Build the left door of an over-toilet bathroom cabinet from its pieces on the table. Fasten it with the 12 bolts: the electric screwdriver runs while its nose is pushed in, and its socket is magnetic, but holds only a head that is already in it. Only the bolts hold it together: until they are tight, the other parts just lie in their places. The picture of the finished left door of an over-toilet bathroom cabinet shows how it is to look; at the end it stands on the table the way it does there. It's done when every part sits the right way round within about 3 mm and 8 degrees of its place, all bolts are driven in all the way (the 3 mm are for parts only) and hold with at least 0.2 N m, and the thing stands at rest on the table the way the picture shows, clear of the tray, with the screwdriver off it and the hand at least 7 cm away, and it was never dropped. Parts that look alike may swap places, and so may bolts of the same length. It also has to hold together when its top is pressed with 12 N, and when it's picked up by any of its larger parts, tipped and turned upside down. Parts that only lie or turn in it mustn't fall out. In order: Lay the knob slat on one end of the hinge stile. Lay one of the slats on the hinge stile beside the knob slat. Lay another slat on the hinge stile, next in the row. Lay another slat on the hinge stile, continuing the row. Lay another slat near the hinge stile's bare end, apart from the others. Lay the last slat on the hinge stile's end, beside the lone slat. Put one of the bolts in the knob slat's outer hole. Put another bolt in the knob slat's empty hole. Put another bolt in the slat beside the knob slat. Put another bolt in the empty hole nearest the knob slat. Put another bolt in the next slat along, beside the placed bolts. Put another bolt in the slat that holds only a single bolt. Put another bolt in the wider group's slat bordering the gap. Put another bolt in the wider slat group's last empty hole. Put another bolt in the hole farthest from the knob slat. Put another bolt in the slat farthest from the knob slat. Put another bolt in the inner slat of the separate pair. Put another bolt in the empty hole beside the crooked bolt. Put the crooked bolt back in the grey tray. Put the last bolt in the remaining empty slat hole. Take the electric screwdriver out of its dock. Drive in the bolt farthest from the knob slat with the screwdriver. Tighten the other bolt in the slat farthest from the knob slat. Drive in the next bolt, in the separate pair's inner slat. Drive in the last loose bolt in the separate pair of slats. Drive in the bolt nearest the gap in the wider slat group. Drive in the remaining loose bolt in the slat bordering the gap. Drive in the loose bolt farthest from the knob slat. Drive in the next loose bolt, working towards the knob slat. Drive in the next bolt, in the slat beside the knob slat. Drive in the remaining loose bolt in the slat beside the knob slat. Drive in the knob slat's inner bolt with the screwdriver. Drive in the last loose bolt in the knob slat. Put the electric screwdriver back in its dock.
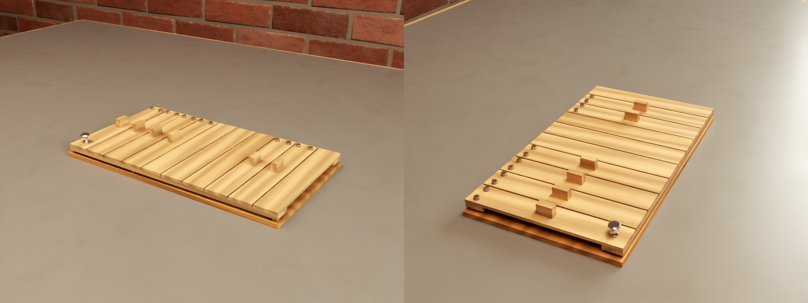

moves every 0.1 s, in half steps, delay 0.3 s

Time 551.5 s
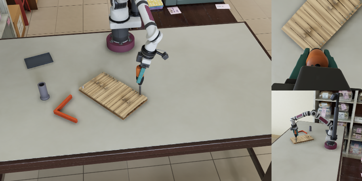C542 R499753545474597501505500600037

hold
hold
hold
hold
hold
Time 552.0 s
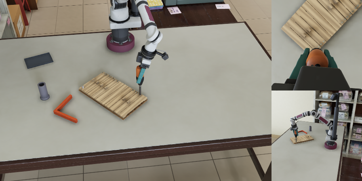C542 R499753545474597501505500600037

hold
hold
hold
hold
hold
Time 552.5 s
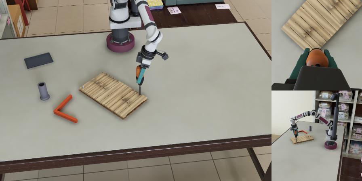C542 R499753545474597501505500600037

hold
hold
hold
hold
hold
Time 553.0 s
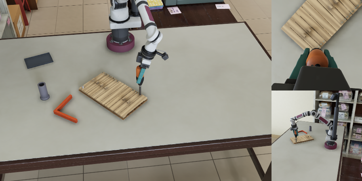C542 R499754545474597501505500600037

R500506500
hold
hold
hold
hold
